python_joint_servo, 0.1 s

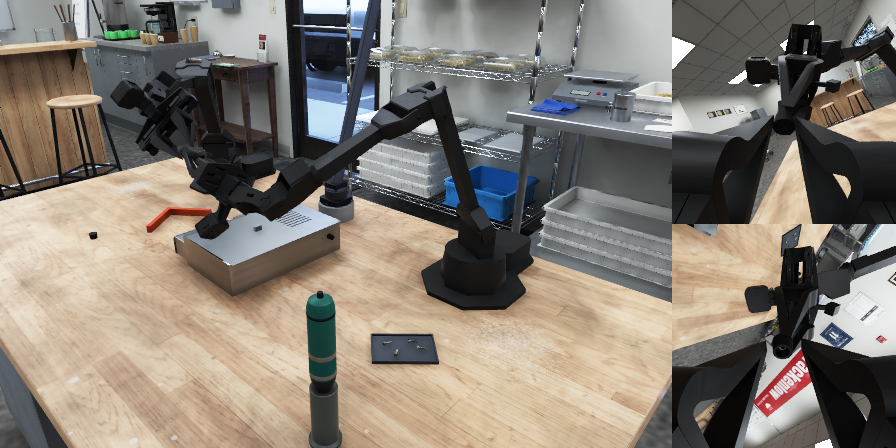R joints 43 27 59 52 42 -8, 463 47 308, 20 91 -37, -57 42 71, 32. L joints 29 21 99 127 68 15, 463 72 297, 16 -94 30, -82 -30 -50, 19. Camera 943 953 587, -64 -65 -41, -71 71 -2
right.servo_j([0.744, 0.479, 1.038, 0.911, 0.733, -0.143])
right.gripper.move(0.032)
left.servo_j([0.509, 0.370, 1.724, 2.214, 1.194, 0.266])
left.gripper.move(0.019)

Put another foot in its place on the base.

right.servo_j([0.744, 0.478, 1.038, 0.910, 0.737, -0.141])
right.gripper.move(0.026)
left.gripper.move(0.016)
